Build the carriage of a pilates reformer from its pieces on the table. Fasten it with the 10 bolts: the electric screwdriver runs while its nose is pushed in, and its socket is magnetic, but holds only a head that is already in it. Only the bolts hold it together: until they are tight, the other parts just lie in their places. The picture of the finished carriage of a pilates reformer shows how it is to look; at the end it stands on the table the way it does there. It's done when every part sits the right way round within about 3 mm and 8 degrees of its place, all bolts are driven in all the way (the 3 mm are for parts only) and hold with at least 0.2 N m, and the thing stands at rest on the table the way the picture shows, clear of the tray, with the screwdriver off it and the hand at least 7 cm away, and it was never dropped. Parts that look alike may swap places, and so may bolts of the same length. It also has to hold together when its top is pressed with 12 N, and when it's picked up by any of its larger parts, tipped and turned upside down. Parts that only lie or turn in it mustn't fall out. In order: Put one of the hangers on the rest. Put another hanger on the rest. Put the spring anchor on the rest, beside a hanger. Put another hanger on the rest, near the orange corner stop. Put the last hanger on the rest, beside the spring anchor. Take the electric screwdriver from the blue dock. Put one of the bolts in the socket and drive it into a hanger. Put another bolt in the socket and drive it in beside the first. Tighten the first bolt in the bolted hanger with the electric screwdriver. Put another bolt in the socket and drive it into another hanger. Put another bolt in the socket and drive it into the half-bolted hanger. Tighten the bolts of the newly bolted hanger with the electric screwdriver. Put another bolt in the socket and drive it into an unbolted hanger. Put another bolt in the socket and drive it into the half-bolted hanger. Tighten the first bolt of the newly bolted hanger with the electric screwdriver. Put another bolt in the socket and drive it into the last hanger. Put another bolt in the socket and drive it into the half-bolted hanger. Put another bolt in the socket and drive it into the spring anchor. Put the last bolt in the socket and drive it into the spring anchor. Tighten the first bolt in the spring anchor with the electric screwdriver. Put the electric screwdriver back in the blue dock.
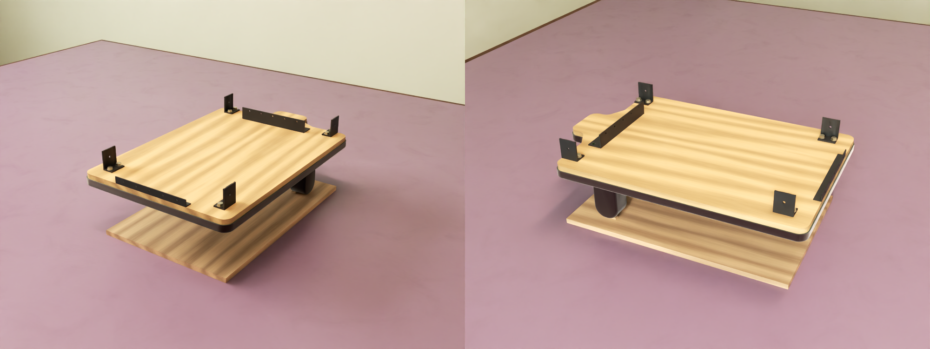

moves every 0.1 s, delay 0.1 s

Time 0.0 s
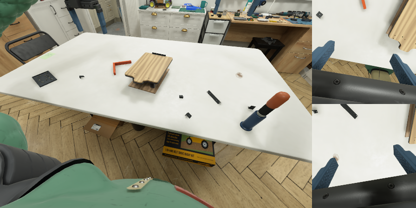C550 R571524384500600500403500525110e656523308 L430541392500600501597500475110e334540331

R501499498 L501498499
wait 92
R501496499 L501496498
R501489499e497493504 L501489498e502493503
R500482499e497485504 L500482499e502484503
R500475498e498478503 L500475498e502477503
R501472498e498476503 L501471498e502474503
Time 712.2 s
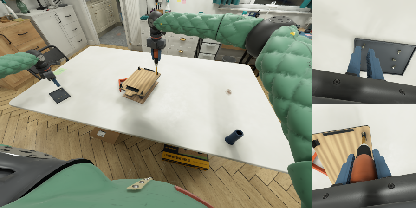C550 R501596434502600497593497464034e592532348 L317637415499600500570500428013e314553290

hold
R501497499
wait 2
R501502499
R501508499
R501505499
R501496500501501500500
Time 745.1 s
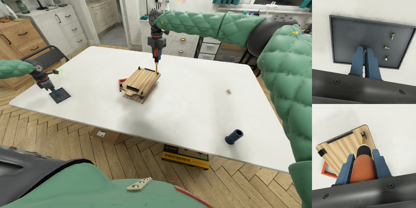C550 R501594435500600498582498443034e593531347 L317645400500600500570500428006e313532286

hold
L501498498500500500515
L501498498500500500507
hold
L500497499
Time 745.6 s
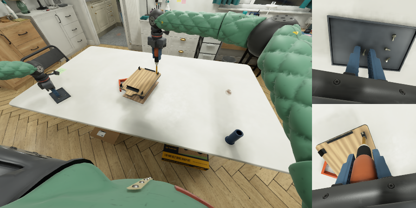C550 R501594435500600498582499443034e594531347 L318647400500600499570500428020e313533286

hold
L500492499
L501486498
L501488498
hold
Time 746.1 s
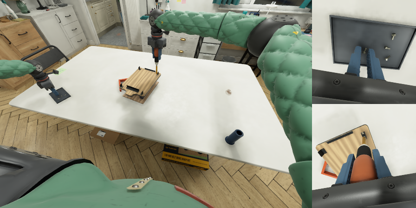C550 R501594435500600498582498443034e594531347 L317645400500600499570500428013e313531286

hold
L500498499
hold
hold
hold
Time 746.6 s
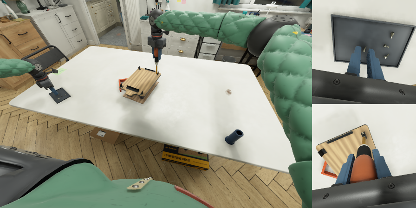C550 R501594435500600498582498443034e593531347 L317643400500600499570500428013e313531286

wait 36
R501497499 L501497499500500500503
R501493499 L502496500
R501487499 L503496501501500500496
R501482499 L503494502
R501479499 L503492503
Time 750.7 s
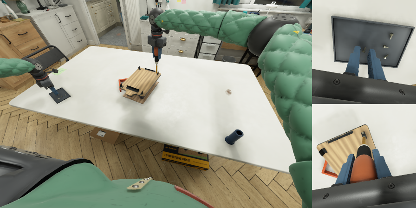C550 R501593435500600498582498443034e593530347 L318643400500600499570499428016e313531286

R501480499 L503493503
R501484499 L503495501
R501490499 L502496500
hold
hold
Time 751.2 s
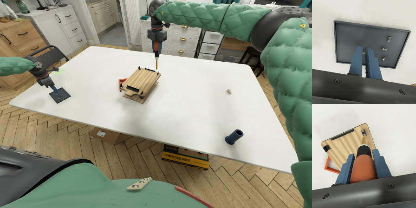C550 R502585435500600498582499443034e593526347 L319641402500600500570500428008e313532286

hold
hold
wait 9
L502501497500506501500
L503507495500515501500
L503509495500516500500
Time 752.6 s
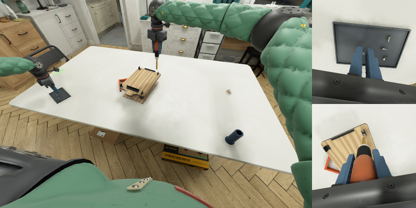C550 R502584435500600498582499443034e593526347 L319642402499600500565500424008e313532286

L502507496500510500500
L501506497
L501505498
L501503499
L501499499501500500492
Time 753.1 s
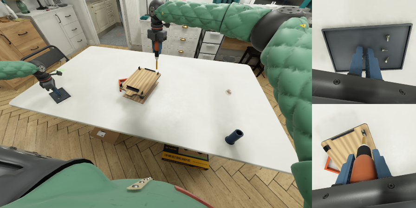C550 R502584435500600498582498443034e593526347 L320647401499600499555500416008e313535287

hold
hold
hold
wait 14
L501496498
L501493498
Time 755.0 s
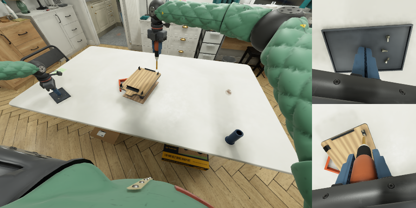C550 R502584435500600498582498443034e593526347 L320647401499600500555500416002e313534286

L505488498500498499500
L512483498500494498500
L521481497500489497500
L531480497499483495500
L540482497499477492500
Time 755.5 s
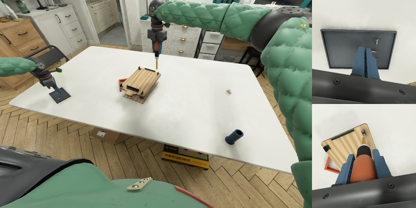C550 R502584435500600498582498443034e593526347 L327640400503600500565498424002e313530286

L547483497498473491500
L551484497497471491500
L552485497496471490500
R499497497500499500500 L553485497496470490500
R497496494500496501500 L554485496495470490500e499515506
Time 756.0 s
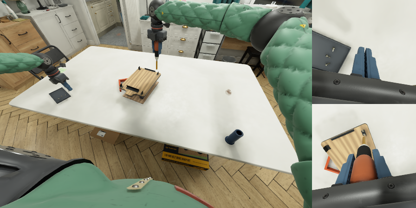C550 R502585435500600498582498443034e593526347 L352633399519598501592483466002e313528285

R495494490501490504500 L554485496494471490500
R492491485501483506500 L553484497493471489500
R489490480501478508500 L554485497491471489500
R485487476501474509500 L553483497490472489500
R485487474502471510500 L552484496490473489500
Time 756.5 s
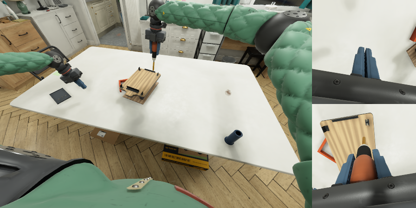C550 R497583428491600498594508468034e597528346 L381627398535593502591465522002e313532286

R484486474504470510500 L551484496489473490500
R484485474505470511500 L551485496488473490500
R483485473506470511500 L552486497486473489500
R484486474506471511500 L550485498486474489500e503559511
R484486474507471511500 L550485496486475489500
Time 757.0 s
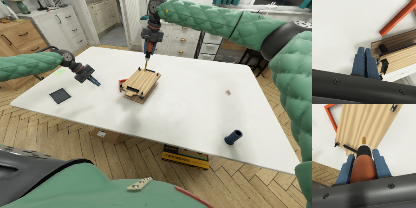C550 R488577416476597497595525518034e605534344 L405621397549587504564461566002e313546289

R485486474508472511500 L549484496486477490500
R486483476510473510500 L545484497486479490500e511553515
R487487477510475510500 L542488496486481490500
R488489479509478509500 L539489497486482491500
R489492481508481508500 L536489497487484492500
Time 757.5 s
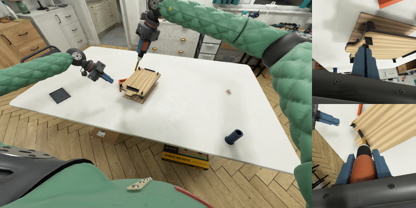C550 R479569403458591496564533569034e610540343 L432612395564577505520477595002e316567294

R490494484507484507500 L532490497489486493500
R490498487506488505500 L528491496490488494500
R489504490504492503500 L523492496491490495500
R489510492502495502500 L518493497493492496500
R489514495501497502500 L513495498495494497500
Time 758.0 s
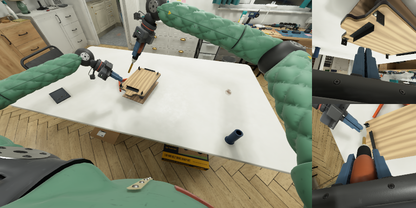C550 R472569396451587495543529585034e610547343 L447608394570571506496495600002e320579300

R492513498 L509496499497496498500
R495509498
R497504498
hold
hold
